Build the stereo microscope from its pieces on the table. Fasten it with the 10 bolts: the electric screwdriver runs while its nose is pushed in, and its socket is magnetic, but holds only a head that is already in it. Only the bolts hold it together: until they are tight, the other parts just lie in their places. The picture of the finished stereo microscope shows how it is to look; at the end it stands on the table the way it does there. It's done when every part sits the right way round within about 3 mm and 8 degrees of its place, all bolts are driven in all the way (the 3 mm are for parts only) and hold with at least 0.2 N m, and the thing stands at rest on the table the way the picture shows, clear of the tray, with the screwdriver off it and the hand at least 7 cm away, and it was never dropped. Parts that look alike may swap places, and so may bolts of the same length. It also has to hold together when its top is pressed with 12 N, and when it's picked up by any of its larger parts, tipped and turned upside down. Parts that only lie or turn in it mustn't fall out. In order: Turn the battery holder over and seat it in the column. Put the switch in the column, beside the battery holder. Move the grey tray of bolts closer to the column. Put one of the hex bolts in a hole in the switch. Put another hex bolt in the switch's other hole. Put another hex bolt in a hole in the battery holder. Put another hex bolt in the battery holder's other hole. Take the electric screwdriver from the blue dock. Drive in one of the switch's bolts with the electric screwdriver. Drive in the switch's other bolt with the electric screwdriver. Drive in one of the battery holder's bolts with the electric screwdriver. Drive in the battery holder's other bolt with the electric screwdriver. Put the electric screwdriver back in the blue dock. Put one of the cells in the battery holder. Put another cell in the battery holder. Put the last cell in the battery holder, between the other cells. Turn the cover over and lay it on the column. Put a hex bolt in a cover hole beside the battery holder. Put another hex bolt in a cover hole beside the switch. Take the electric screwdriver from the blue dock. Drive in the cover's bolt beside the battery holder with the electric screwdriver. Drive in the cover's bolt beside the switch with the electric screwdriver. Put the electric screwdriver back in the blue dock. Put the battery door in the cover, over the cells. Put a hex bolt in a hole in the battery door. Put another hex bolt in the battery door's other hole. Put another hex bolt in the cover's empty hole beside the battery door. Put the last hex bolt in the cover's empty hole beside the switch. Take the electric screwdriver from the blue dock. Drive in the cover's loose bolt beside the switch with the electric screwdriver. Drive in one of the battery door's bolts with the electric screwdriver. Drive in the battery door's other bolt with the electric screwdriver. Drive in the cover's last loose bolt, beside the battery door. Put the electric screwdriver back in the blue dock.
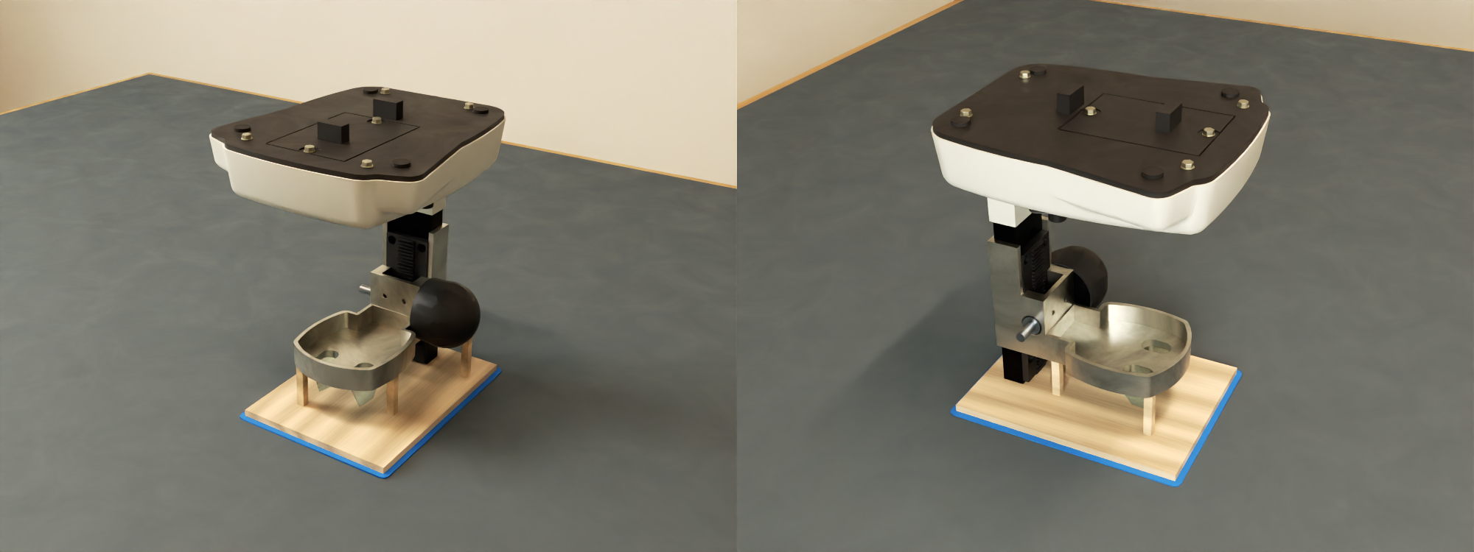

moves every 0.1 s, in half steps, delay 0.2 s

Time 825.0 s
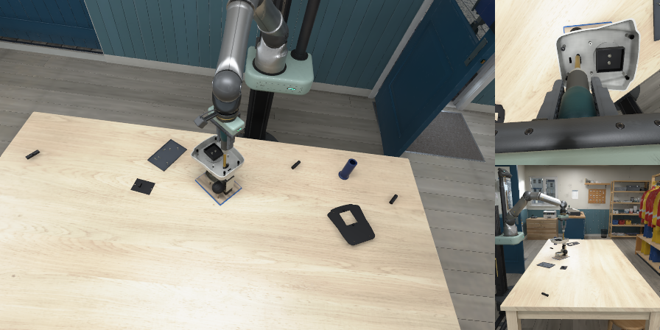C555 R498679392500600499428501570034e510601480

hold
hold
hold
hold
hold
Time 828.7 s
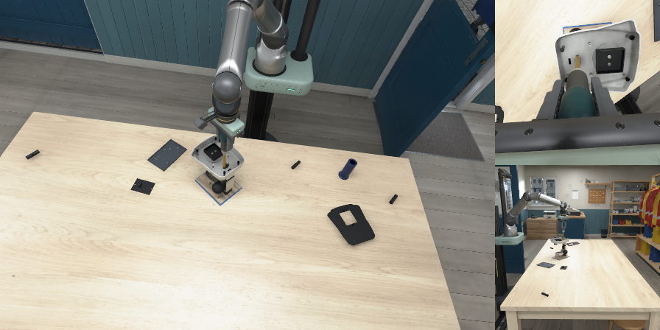C555 R498681392499600499428500570034e510602480

R500510500
R500512500
hold
R500512500
R500514500
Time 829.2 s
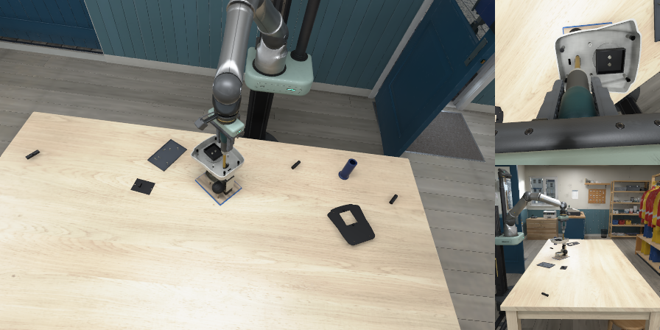C555 R498681392499600499428500570034e510602480

hold
hold
hold
R500514500
hold
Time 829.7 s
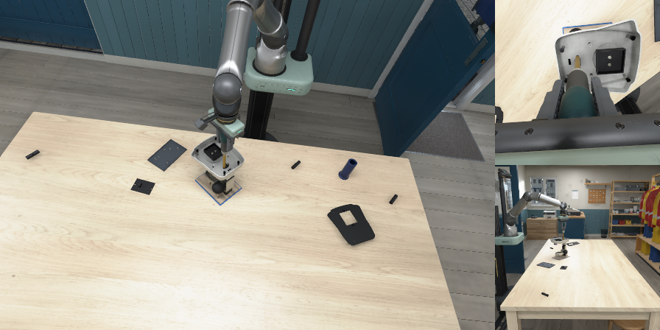C555 R498681392499600499428500570034e510602480

hold
hold
hold
hold
R500514500
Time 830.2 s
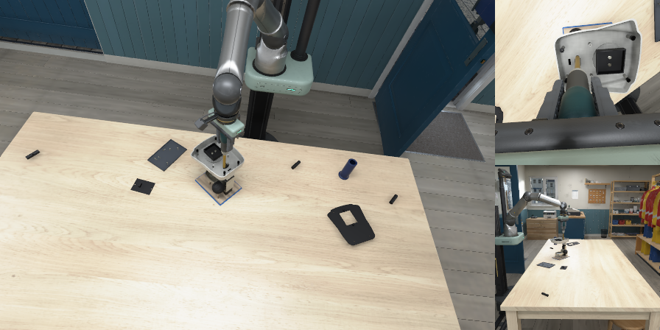C555 R498682392499600499428500570034e510602479

hold
hold
R500514500
hold
hold
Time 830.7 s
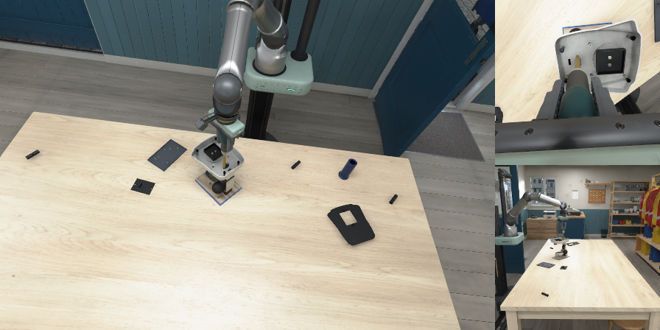C555 R498682392499600499428500570034e510602479

hold
R500514500
hold
R500516500
hold
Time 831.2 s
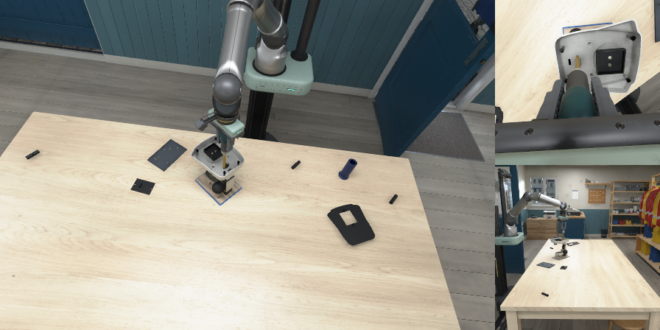C555 R498682392499600499428500570034e510602479

hold
hold
hold
hold
hold
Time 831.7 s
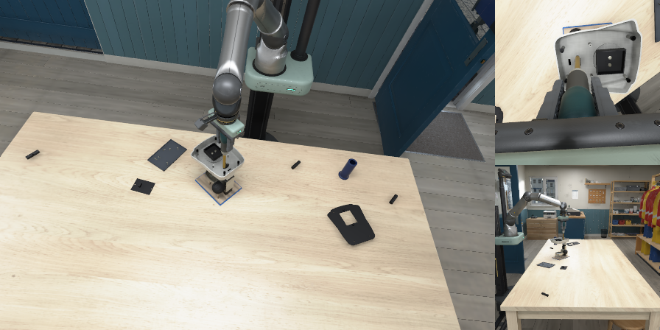C555 R498682392499600499428500570034e510602479

hold
hold
hold
hold
hold
hold
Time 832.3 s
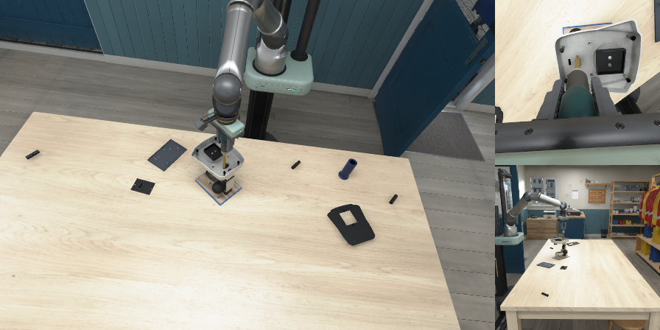C555 R498682392499600499428500570034e510602479

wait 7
R500514500
R500512500
R500506500
R500500500
R501490502
R505482504
R514478515
R523476523
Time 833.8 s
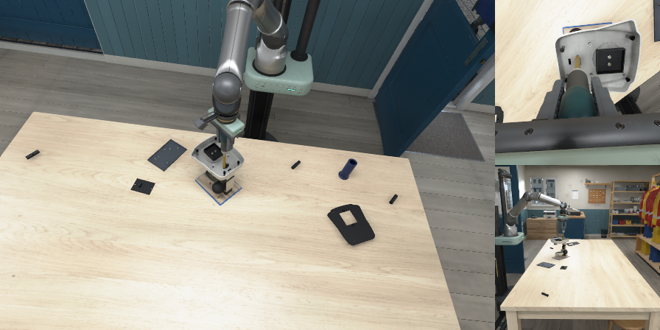C555 R498681392499600499428500570034e510601480

R523492523
R516502516
R508502509
hold
hold
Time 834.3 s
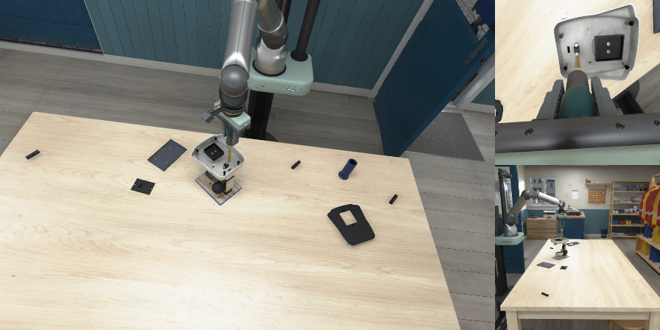C555 R503678397499600499428500570034e512597484

hold
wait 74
R499498498
R497498495
R493500492
R491500493
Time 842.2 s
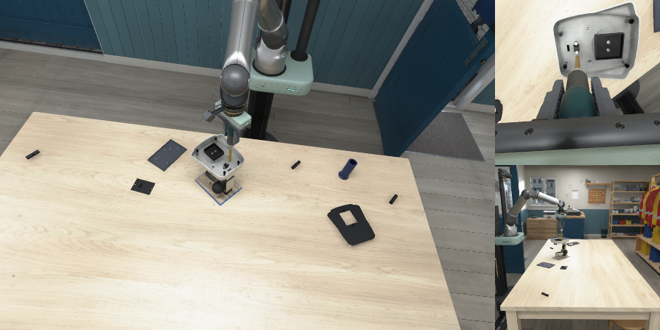C555 R503678397499600499428500570034e512597484

R494500494
R498500497
R499502498
hold
hold
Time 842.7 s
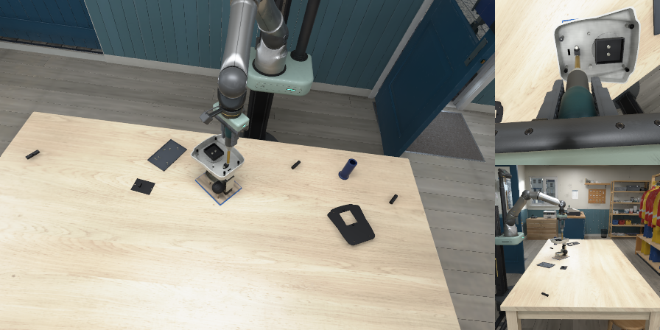C555 R501678395499600499428500570034e512598483

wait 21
R500502500
R500506500e503512501
R500510500
R500512500e501514502
R500512500
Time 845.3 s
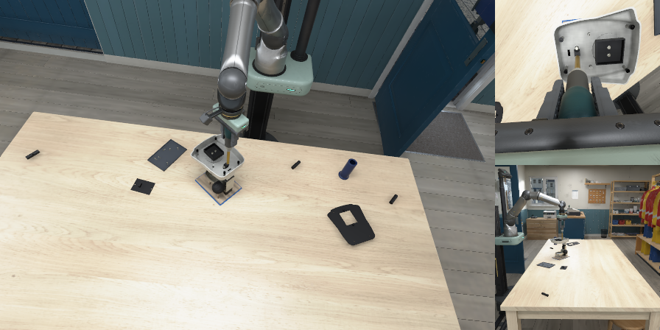C555 R501679395500600499428500570034e512600483

hold
hold
hold
hold
hold
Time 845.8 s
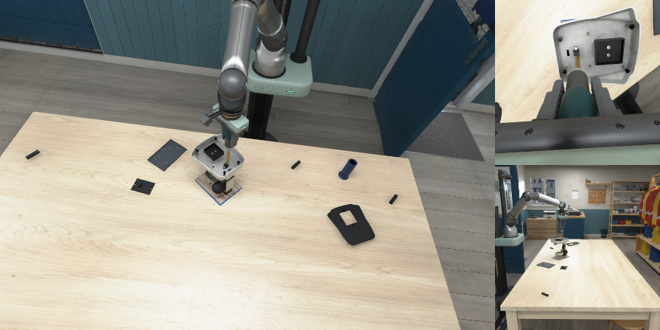C555 R501680396499600500428500570034e512601483

hold
hold
hold
hold
hold
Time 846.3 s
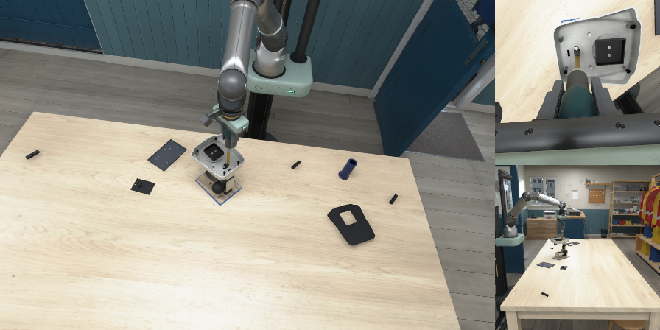C555 R501680395500600499428500570034e512601483

hold
hold
hold
hold
hold
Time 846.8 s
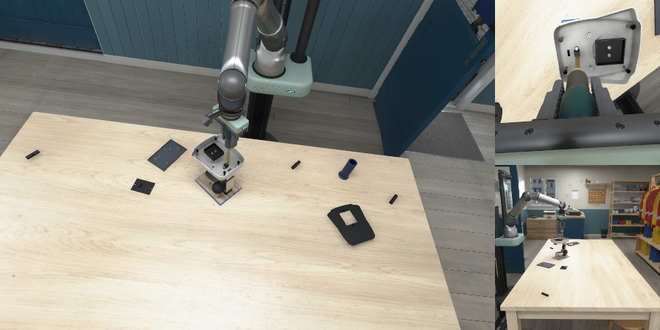C555 R501680395500600499428500570034e512601483

hold
hold
hold
hold
hold
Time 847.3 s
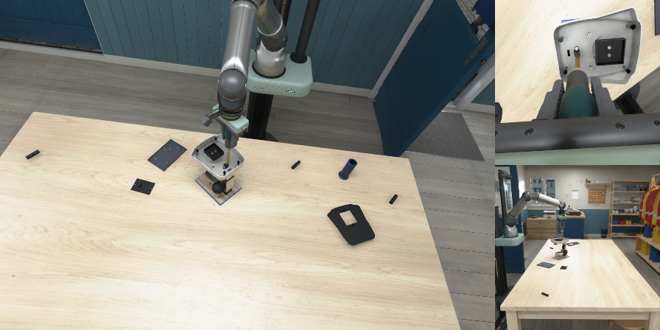C555 R501680395500600499428500570034e512601483

hold
R500510500
R500512500
R500512500
R500512500
